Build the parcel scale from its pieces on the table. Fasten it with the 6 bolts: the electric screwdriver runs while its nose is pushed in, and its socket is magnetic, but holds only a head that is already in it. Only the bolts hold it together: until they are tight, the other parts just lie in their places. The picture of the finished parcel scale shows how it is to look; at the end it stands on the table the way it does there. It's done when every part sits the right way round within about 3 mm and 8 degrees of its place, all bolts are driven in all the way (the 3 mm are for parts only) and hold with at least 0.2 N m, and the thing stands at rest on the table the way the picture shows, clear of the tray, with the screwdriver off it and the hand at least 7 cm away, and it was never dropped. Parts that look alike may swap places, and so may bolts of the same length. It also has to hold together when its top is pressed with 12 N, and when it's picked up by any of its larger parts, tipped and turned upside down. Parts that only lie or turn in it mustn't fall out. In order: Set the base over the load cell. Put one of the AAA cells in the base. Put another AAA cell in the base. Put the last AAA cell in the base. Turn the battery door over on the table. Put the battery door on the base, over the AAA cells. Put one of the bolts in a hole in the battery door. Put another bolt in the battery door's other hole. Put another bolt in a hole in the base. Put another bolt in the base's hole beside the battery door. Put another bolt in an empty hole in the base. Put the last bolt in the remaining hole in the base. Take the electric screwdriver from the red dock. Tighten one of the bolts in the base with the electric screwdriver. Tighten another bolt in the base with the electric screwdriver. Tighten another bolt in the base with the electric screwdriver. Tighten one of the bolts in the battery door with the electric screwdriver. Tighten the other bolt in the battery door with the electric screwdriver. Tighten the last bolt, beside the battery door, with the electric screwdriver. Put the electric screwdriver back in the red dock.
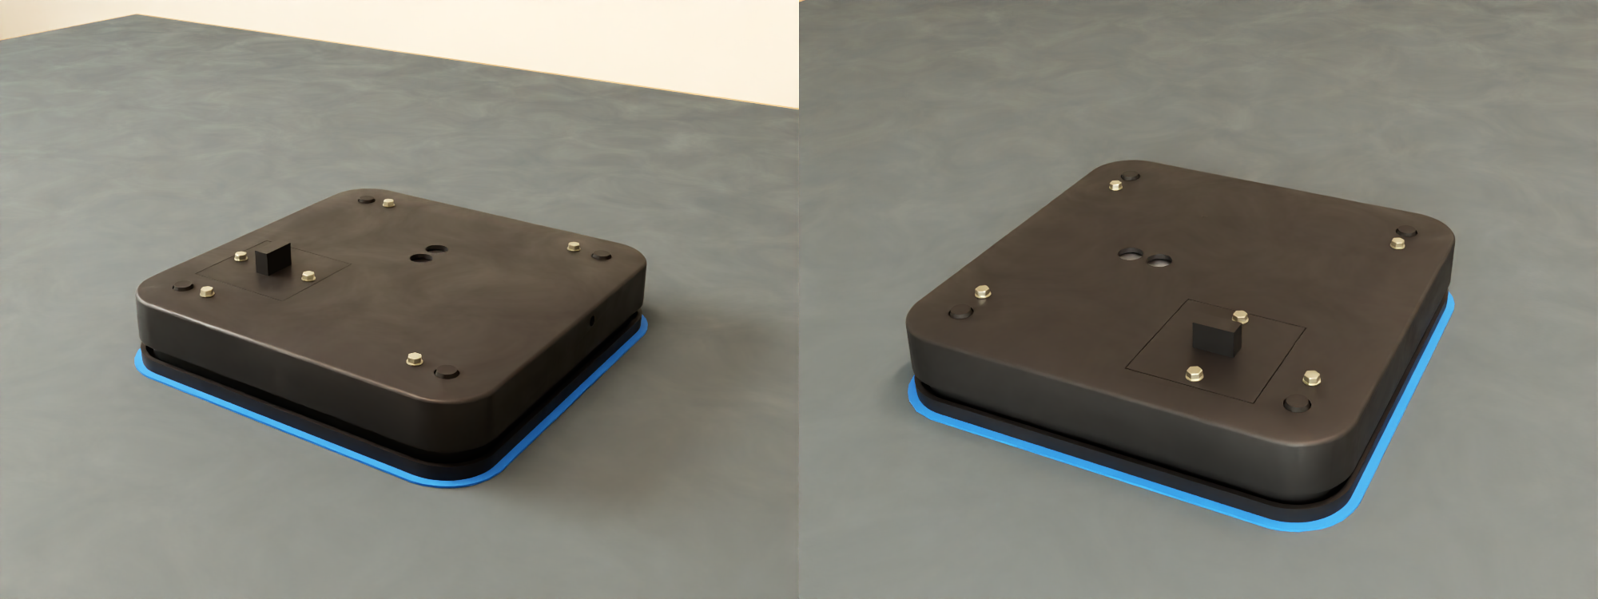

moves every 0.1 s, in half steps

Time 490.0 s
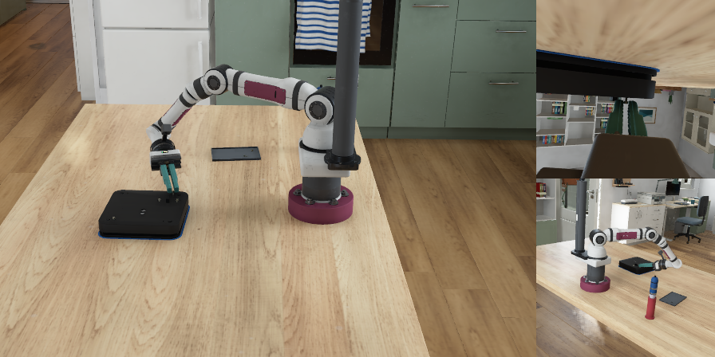C524 R443712708524527407597497524006

hold
hold
hold
hold
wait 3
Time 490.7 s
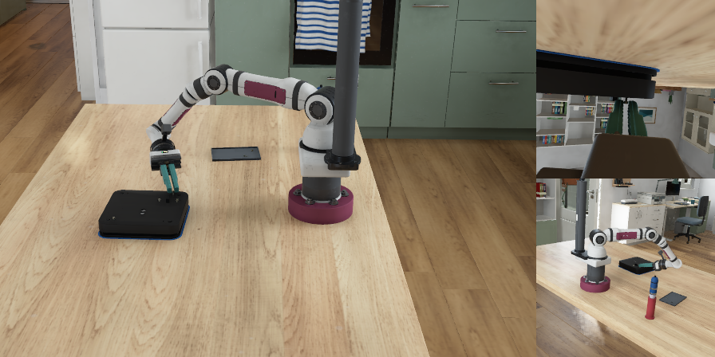C524 R443712708524527407597497524006

hold
hold
hold
R500504502
hold
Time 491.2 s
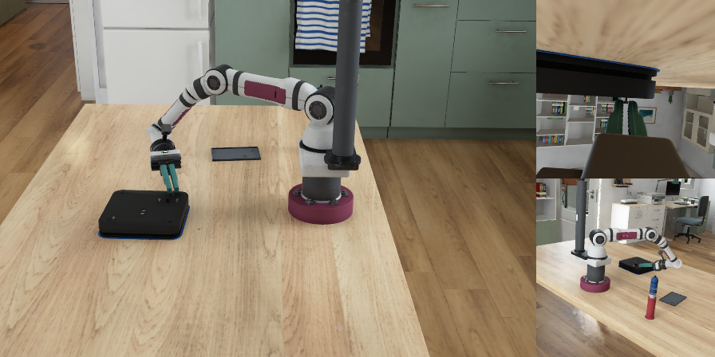C524 R443712708524527407597497524006

R499502504
hold
hold
R499502504
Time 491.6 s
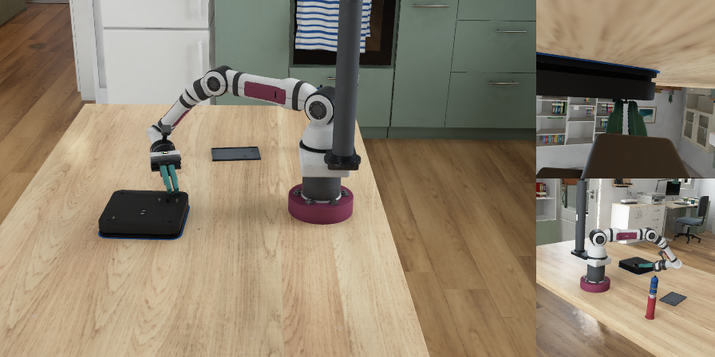C524 R443712708524527407597497524006

R499504504
hold
hold
hold
